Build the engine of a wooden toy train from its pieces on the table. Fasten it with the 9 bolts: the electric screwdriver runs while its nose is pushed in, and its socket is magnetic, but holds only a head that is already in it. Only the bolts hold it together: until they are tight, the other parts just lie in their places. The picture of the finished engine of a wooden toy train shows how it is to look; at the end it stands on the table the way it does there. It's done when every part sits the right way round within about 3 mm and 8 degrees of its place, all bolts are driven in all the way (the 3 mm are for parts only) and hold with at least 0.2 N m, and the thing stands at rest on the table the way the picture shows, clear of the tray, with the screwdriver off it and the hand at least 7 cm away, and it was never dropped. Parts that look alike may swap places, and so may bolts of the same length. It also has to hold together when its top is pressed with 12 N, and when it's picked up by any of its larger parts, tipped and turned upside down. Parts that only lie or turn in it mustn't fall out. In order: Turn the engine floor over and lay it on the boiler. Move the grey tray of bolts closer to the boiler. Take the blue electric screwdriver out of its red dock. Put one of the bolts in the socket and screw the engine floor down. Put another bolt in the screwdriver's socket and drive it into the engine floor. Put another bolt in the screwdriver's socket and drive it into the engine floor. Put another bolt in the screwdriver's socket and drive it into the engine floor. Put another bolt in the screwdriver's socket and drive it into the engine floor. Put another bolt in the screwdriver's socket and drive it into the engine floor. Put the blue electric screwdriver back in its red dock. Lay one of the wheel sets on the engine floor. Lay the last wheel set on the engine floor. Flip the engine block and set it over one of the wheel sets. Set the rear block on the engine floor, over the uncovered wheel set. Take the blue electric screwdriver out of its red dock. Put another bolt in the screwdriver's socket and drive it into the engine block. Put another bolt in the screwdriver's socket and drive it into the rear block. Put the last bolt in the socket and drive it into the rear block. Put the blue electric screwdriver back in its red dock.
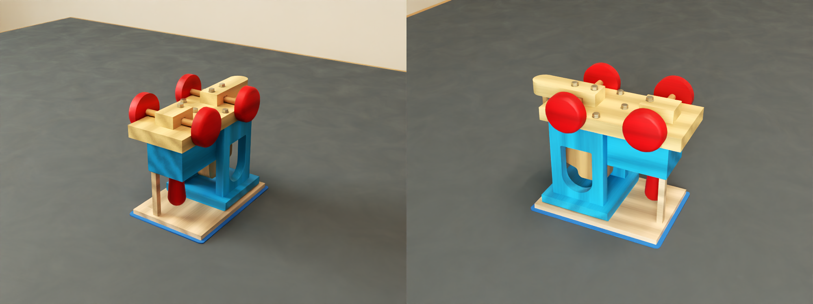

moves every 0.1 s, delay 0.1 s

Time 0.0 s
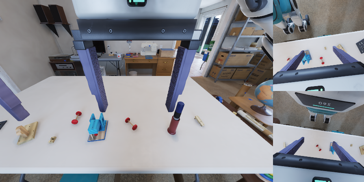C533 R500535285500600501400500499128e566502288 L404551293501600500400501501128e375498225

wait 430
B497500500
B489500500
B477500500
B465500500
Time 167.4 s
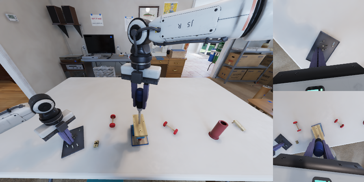C533 R503568324500600499594500465030e566495284 L411625315500600500544500590002e370562252

hold
R501508500
hold
hold
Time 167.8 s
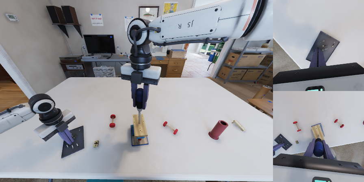C533 R503568324499600500594500465030e566495283 L411625315500600500544500590002e370562252

hold
R500507501
R500507500
hold
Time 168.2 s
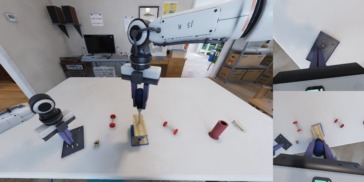C533 R503568324500600499594500465030e566495284 L411625315500600500544500590002e370562252

hold
R500507500
hold
hold
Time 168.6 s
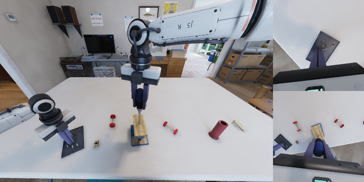C533 R503569324500600499594500465030e566495284 L411625315500600500544500590002e370562252

hold
hold
R501507500e511523514
hold
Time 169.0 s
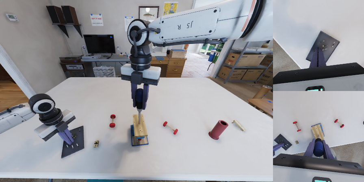C533 R503569324500600500594500465030e568498286 L412624315500600500544500590002e370562252

L500500500
L500497500
L501490501
R500507500 L503483502
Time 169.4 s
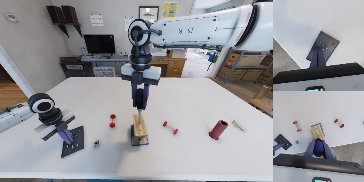C533 R503569324499600499594500465030e569500287 L412622315501600500544500590002e370561253

L508479502500495499500
R500508500 L512477503500488497500
L514477503499480494500e501494506
L516477503498473492500
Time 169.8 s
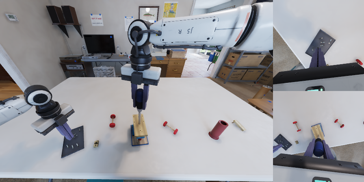C533 R503569324500600499594500465030e568500287 L416612316505600500527498596002e371559255

L516477503497469491500
L517477503497468490500
L517477504496468490500
L517477504494468490500
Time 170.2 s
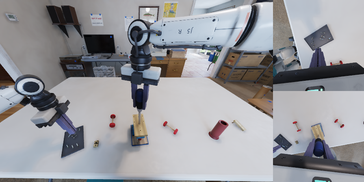C533 R503569324500600499594500465030e569500287 L424602317519598501480503598002e371558257

L518478504493469490500
L519480504492469490500
R500507500 L521484504491469490500
L523489505490469490500
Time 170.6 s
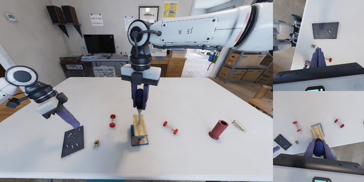C533 R503569324500600499594500465030e568500287 L432593318533594502439520577002e372558259

R500507500 L526494505489470490500
L529497505488470490500
L529499505487471490500e503503503
L530500505487471489500
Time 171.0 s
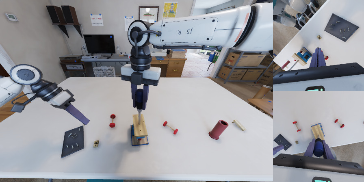C533 R503570324500600499594500465030e568501287 L445591320545589503417541537002e374560262

R501507500 L529500505486471489500
L529499505484472489500
R500507500 L529499506483473489500
R500507500 L529500506482474489500
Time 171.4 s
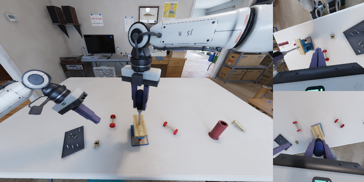C533 R503570324500600499594500465030e569501287 L459591323559581505421559483002e377563264

L529499506482474488500
L528498506481475489500
L529497505480476489500
R500508500 L530497506479476488500
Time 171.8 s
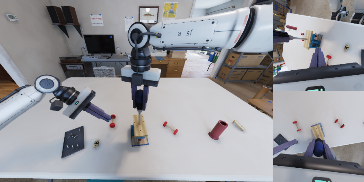C533 R503570324500600499594500465030e569501287 L470590325568573506442559444002e380566266

L530498506478477488500
L528499506477478489500
L529499506476479489500e507506506
L529498507476479488500
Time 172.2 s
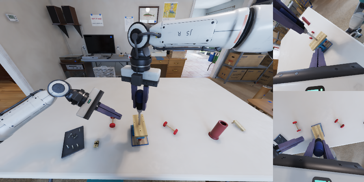C533 R503570324500600499594500465030e568501287 L485589328579561507479537409002e384570269

L529498507476480488500
L528499506476482489500
L526502505480486491500
L525507504485490493500
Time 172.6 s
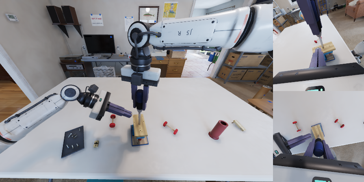C533 R503570324500600499594500465030e568501287 L496588330585553508504509400002e388574272

L523512504492494496500
L519514503497498498500
L513513502
L507512501
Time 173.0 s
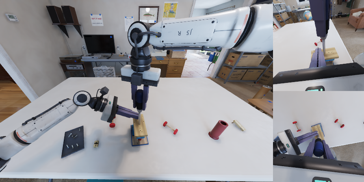C533 R503570324500600499594500465030e568501287 L504594331587549508509500400002e393578274

L503509500
L500507501
L499505501
L500504501
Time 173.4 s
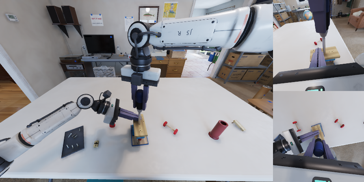C533 R503570324500600499594500465030e568501287 L505597331587549508509501400002e394579273

hold
hold
hold
hold
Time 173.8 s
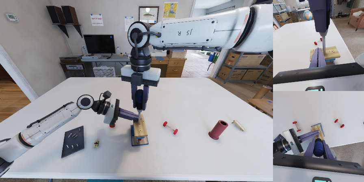C533 R503570324500600500594500465030e568501287 L505597331587549509509501400002e394579273

hold
hold
hold
hold
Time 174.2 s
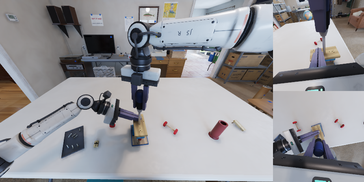C533 R503570324500600500594500465030e568501287 L505597331587549509509501400002e394579273

hold
hold
hold
R501506500
